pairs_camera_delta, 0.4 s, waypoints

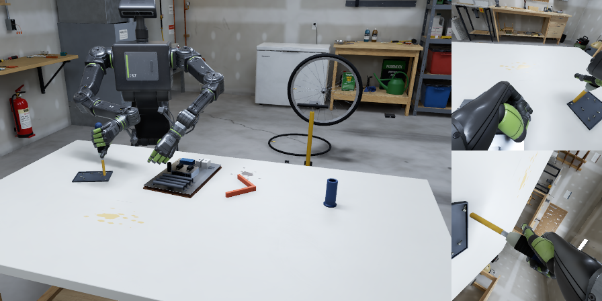R -552 -26 1583, -94 33 -13, 26 42 -87, 0, tips 65 97 77, 21 31 75, 5 28 63, -11 28 59, -27 38 70. L -306 40 1611, -62 66 41, 11 -45 89, 0, tips 21 -44 80, 17 -47 124, 6 -44 74, -10 -40 66, -22 -38 60. Base. Camera 1476, 0 -93 -36

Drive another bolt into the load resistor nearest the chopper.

R: position x=+0 y=+6 z=+3 rotation rx=+0.1 ry=+0.1 rz=-0.2 grip=+1 thumb thumb_x=-1 thumb_y=-1 thumb_z=+2 index index_x=+0 index_y=+0 index_z=-5 middle middle_x=+0 middle_y=+2 middle_z=-4 ring ring_x=+0 ring_y=+2 ring_z=-4 little little_x=+0 little_y=+1 little_z=-2 | L: position x=+0 y=+0 z=+0 thumb thumb_x=+0 thumb_y=+0 thumb_z=+0 index index_x=+0 index_y=+0 index_z=+0 middle middle_x=+0 middle_y=+0 middle_z=+1 ring ring_x=+0 ring_y=+0 ring_z=+0 little little_x=+0 little_y=+0 little_z=+0 | base forward=+0 left=+0 turn_left=+0.0
